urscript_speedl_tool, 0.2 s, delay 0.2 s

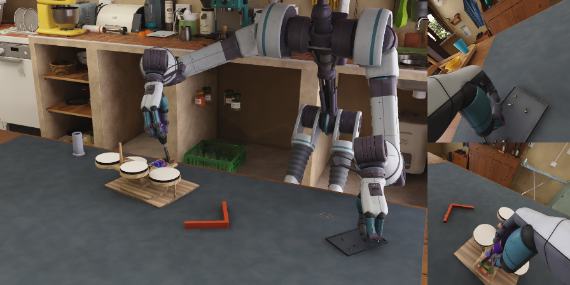R -178 595 1619, 22 98 -3, -36 5 -93, 24, tips 22 35 153, 34 78 154, 9 82 154. L 427 758 1198, -3 100 -3, -4 3 100, 0, tips 24 -45 133, 27 -72 135, 8 -54 93. Base. Camera 1547, 0 37 93, 100 0 0

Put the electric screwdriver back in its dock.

speedl(in_tool([-0.002, -0.002, -0.001, 0.02, 0.00, -0.63]), a=5) # right
rq_move(234) # right
set_thumb([0.000, 0.000, 0.000]) # right
set_index([0.000, 0.000, 0.000]) # right
set_middle([0.000, 0.000, 0.000]) # right
speedl(in_tool([0.000, 0.000, 0.000, 0.00, 0.00, 0.00]), a=5) # left
rq_move(255) # left
set_thumb([0.000, 0.000, 0.000]) # left
set_index([0.000, 0.000, 0.000]) # left
set_middle([0.000, 0.000, 0.000]) # left
set_base([0.000, 0.000, 0.00])
